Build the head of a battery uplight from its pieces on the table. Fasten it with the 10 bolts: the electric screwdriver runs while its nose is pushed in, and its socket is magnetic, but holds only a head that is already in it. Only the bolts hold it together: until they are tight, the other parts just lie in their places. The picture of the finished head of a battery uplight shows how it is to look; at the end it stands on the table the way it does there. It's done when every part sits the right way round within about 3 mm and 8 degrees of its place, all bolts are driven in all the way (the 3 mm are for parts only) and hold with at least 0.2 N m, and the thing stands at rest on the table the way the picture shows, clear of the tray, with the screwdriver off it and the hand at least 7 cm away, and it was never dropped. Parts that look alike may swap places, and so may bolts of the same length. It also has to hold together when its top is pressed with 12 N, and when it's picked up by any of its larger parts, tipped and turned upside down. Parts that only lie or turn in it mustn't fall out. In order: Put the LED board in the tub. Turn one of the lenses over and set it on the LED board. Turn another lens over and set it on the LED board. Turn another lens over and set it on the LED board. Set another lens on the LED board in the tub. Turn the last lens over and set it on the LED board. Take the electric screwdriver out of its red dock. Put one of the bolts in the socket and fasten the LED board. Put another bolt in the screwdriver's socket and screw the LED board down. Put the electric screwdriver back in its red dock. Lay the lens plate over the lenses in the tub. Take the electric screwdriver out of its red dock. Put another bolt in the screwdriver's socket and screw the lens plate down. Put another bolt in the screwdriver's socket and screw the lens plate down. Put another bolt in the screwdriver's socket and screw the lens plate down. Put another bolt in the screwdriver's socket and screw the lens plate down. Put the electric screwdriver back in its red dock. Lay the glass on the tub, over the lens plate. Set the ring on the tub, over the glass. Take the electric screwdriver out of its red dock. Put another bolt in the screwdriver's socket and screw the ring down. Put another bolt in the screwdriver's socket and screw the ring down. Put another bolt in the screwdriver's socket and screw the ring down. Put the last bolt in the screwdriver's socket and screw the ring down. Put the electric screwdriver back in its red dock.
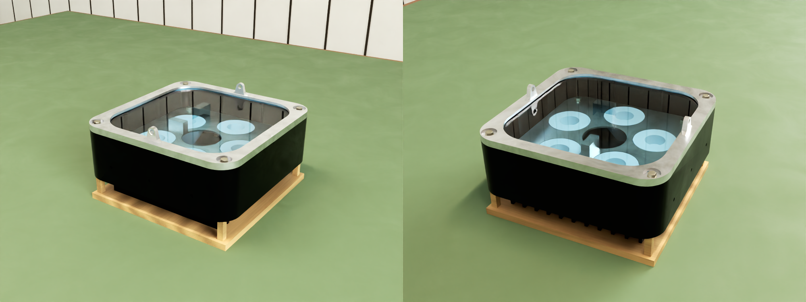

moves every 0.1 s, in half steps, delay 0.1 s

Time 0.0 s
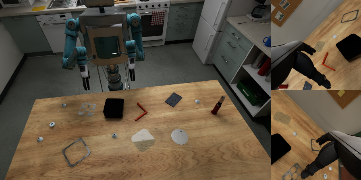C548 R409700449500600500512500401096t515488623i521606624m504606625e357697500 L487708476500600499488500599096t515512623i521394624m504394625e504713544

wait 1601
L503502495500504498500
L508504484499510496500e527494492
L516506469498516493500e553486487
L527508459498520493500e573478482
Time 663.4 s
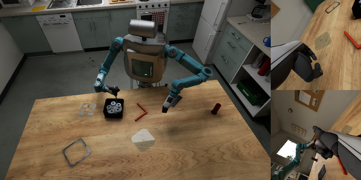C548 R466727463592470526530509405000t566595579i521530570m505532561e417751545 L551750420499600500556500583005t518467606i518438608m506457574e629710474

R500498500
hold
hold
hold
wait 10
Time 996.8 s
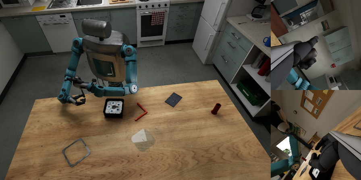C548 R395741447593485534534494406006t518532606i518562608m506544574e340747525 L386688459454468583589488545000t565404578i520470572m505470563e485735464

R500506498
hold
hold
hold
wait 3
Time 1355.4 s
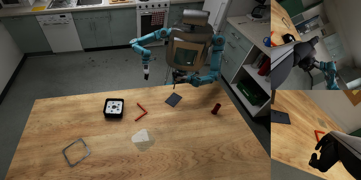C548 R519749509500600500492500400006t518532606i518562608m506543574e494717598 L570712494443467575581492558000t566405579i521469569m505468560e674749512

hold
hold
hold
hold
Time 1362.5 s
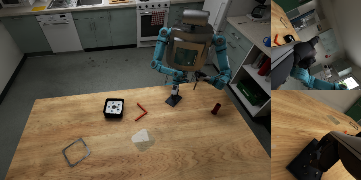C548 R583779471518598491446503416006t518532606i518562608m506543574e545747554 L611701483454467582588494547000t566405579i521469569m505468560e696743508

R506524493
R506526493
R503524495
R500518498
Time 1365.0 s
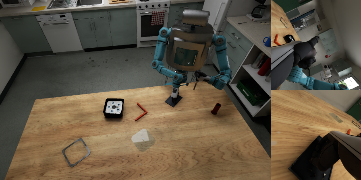C548 R584786469518598492446503416000t518538605i519557605m506543567e548748554 L611701483454467582588494547000t566405579i521469569m505468560e696743508

Rt500502500m500500497
Ri500498500m500501498
Rt500502500m500501498
Ri500499500
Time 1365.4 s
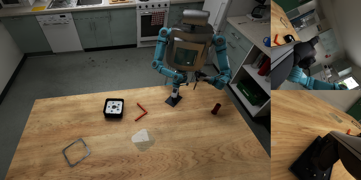C548 R584786469518598492446503416000t518539605i519555606m506544564e548748554 L611701483454467582588494547000t566405579i521469569m505468560e696743508

Rt500502500i500499500m500501500
R500504500i500498500m500501500
hold
R500506500
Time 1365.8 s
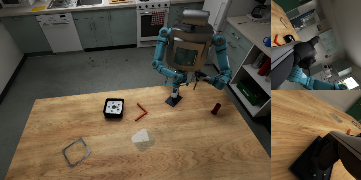C548 R584786469518598492446502416000t518540605i519554606m506545563e548748554 L611701483454467582588494547000t566405579i521469569m505468560e696743508

R500508500t499502499
Rt500502499
Rm500500499
hold
R500506502
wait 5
Re545526524
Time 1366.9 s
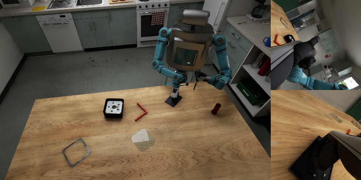C548 R584786469518598491446502416000t518540605i519554606m506545562e548748554 L611701483454467582588494547000t566405579i521469569m505468560e696743508

hold
R501504502
hold
R500502500
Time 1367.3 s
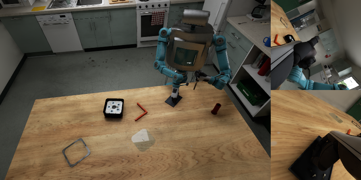C548 R584786469518598492446503416000t518540605i519554606m506545562e553751557 L611701483454467582588494547000t566405579i521469569m505468560e696743508

R500498500
R500496500t500502500m500500501
R500496500
Rt500502499i501498499
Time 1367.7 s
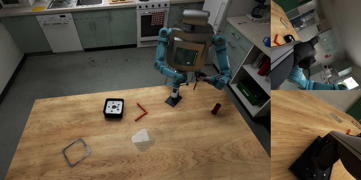C548 R584786469518598492446503416000t518541605i519554606m506545562e553751557 L611701483454467582588494547000t566405579i521469569m505468560e696743508

R500498500t500502499
hold
Ri500497499
hold
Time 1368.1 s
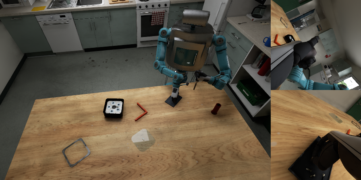C548 R584786469518598492446503416000t518541605i520554607m506545563e553751557 L611701483454467582588494547000t566405579i521469569m505468560e696743508

hold
Rt500504498i500496498
Rt501507496i501493496m500500502
Rt501508496m500499502
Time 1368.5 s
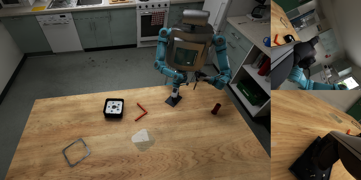C548 R584786469518598492446503416000t518541605i519554607m506545563e553751557 L611701483454467582588494547000t566405579i521469569m505468560e696743508

Ri502492496m500499502
R500496502t501509495i502492495m500500502
R500488500i502491495
R500480500t501510494i500491494
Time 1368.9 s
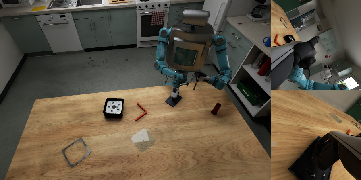C548 R584785469518598492446503416000t518541606i521553607m506544566e553751557 L611701483454467582588494547000t566405579i521469569m505468560e696743508

R500472500i498491494
R500468500t503511494i498490494m500500499
R500472500t504508496i501492495
R500480500t504505498i501495497m500499500
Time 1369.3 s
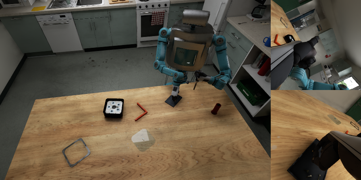C548 R584780469518598492446503416000t515542605i519553608m506545566e553750556 L611701483454467582588494547000t566405579i521469569m505468560e696743508

R500490502t504502499i500497498m500499502
Rm500499503
Rm500500503
Rt501503499
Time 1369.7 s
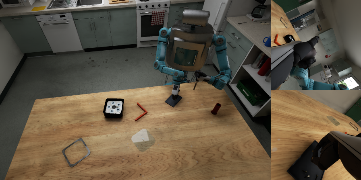C548 R584777470518598492446503416000t518541606i519553608m506543567e553750555 L611701483454467582588494547000t566405579i521469569m505468560e696743508

Rt501504498
Rt501505498i501496497
Ri501495497
Rt500506497i501494496
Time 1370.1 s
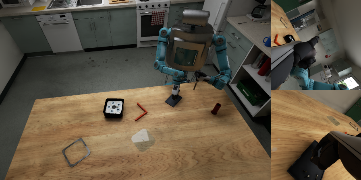C548 R584777470518598492446503416000t519541606i519554608m506544569e553750555 L611701483454467582588494547000t566405579i521469569m505468560e696743508

Rm500500499
Rt501507496i502493495
hold
Rt501508496i502492495
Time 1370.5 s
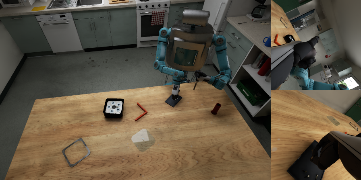C548 R584777470518598492446503416000t519541606i520554608m506544568e553750555 L611701483454467582588494547000t566405579i521469569m505468560e696743508

Ri500491494m500500499
R500494498t501509495
R500484498i497490493
R500464500t502510494i496491493m500501499
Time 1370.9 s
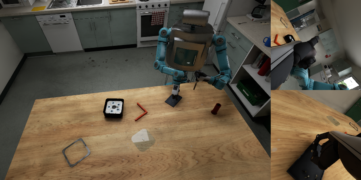C548 R584776469518598492446503416000t518542606i525552607m506544567e553750555 L611701483454467582588494547000t566405579i521469569m505468560e696743508

R500444500t503510494
R500434500m500500499
R502434500t504511493i502488492m500500499e497478472
R500444498t504512492i503488491
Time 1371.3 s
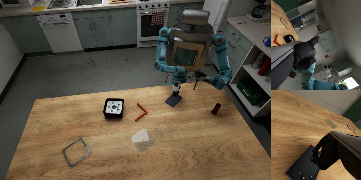C548 R584764469518598492446503416000t518542606i519554608m506544566e553747551 L611701483454467582588494547000t566405579i521469569m505468560e696743508

R500460500t503513492m500500499e491480479
R500478500i503487491
Rt502514491m500500499
Ri503486490
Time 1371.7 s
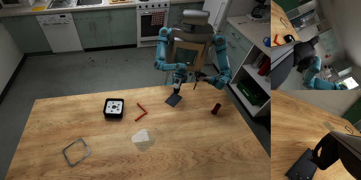C548 R584757469518598492446503416000t519541606i519553608m506544565e552743547 L611701483454467582588494547000t566405579i521469569m505468560e696743508

Rt502515490m500500499
Ri503485489
Rt502516489m500501499
Ri503484488m500501499
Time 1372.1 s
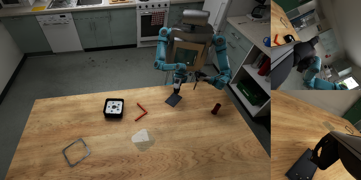C548 R584757469518598492446503416000t519541606i519553608m506544564e552743547 L611701483454467582588494547000t566405579i521469569m505468560e696743508

B502497500
Rm500500499 B506492500
B509487500
B512482501
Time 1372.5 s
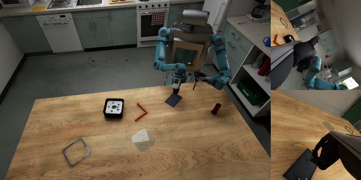C548 R582757468518598492446503416000t519541606i519553608m506545563e550743546 L608701482454467582588494547000t566405579i521469569m505468560e695743507

B515478501
B518474501
B521469500
B524465501
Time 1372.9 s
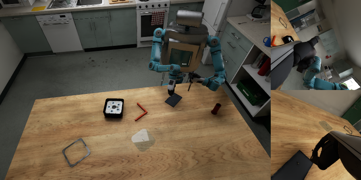C548 R569757465518598492446503416000t519541606i519553608m506545563e539743543 L596701479454467582588494547000t566405579i521469569m505468560e684743505

B527461501
B529458501
B531455501
B533452501
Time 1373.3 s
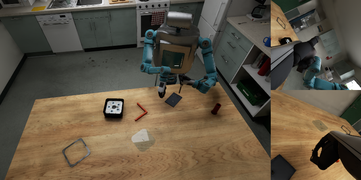C548 R549757459518598492446503416000t519541606i519553608m506545563e519743538 L575701473453467582588494547000t566405579i521469569m505468560e664743499

B535449501
B537447501
B538446502
B539444502
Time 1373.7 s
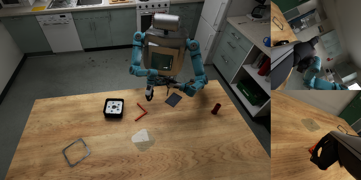C548 R522757452518598492447503415000t519541606i519553608m506545563e492743530 L548701466453467582588494547000t566405579i521469569m505468560e637743492

B540442501
B540441501
B540442502
B541442502
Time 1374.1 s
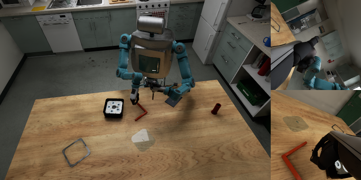C548 R492757443518598492447503415000t519541606i519553608m506545563e462743521 L518701457453467582588493548000t566405579i521469569m505468560e607743484

B540442501
B539442501
B539444501
B538446502
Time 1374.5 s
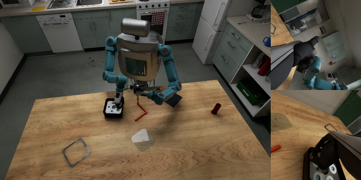C548 R462757434518598492448503415000t519541606i519553608m506545563e432743512 L488701448452467582587494548000t566405579i521469569m505468560e577743476

B536448502
B535450501
B533452501
B531455501
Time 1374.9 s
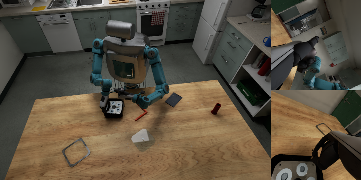C548 R435757426518598492448503415000t519541606i519553608m506545563e404743504 L462701440452467581587494549000t566405579i521469569m505468560e550743468

Ri503484487 B528459501
B526462501
B523466501
B521470501
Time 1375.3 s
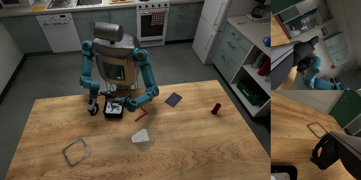C548 R414757419518598492448503415000t519541606i519553608m506545563e383743497 L441701434452467581587494549000t566405579i521469569m505468560e528743462

B518475501
B514479500
B511483500
B508488500
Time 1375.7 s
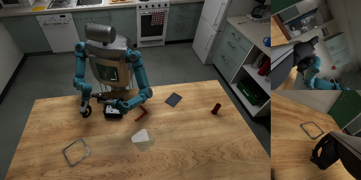C548 R402757416518598492448503414000t519541606i519553608m506545563e369743493 L428701430452467581587494549000t566405579i521469569m505468560e514743458

B505493500
hold
Rt502516490
hold
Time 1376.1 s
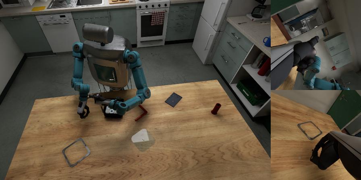C548 R399757415518598492448503414000t519541606i519553608m506545563e365743492 L425701429452467581587494549000t566405579i521469569m505468560e510743457

hold
hold
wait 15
R502500500500498498500
R506498501501496494500e488496497
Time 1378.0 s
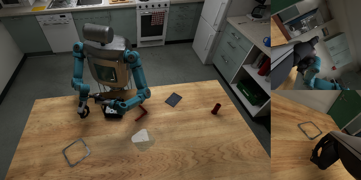C548 R399757415518598492448503414000t519542606i519553608m506545563e365743492 L425701429452467581587494549000t566405579i521469569m505468560e510743457

R510498502501496490500e482494497
R514498503501492488500
R515498504502490484500e479496501
R517498506503488480500e469492500
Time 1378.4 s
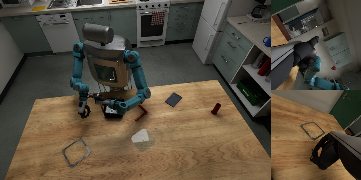C548 R401757415524597494452506412000t519542606i519553608m506545563e362743491 L425701429452467581587494549000t566405579i521469569m505468560e510743457

R517496506502486478500e467492502
R519496507502486478500e468492504
R517496506502488478500e470492505
R517496506502488478500e474494506
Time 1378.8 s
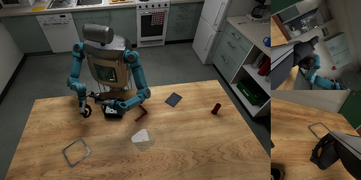C548 R406756417539592498462514408000t519542606i519553608m506545563e356741492 L425701429452467581587494549000t566405579i521469569m505468560e510743457

R516498508502488478500
R515498508501488480500e480498507
R515498508501488482500e474494506
R511496507501488482500
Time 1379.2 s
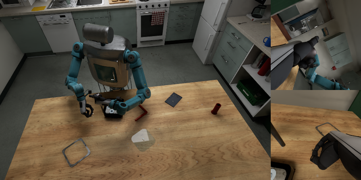C548 R410755419553584503474520406000t519542606i519553608m506545563e351740493 L425701429452467581587494549000t566405579i521469569m505468560e510743457

R511498507499488479500
R509498506499490479500
R509498506499490481500
R509498506499490481500
